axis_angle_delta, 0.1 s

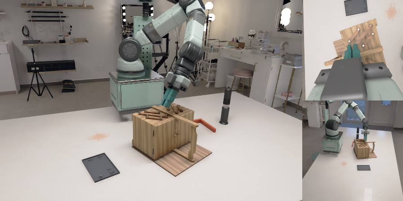R 403 -7 219, 12 -51 -85, -97 -23 0, 6. Camera 1160 -374 549, -87 35 -35, 37 93 2

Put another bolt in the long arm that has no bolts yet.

position: -0.1 0.3 -0.4; rotation: -0.76 -0.24 -0.61 0.2; gripper: 0.0
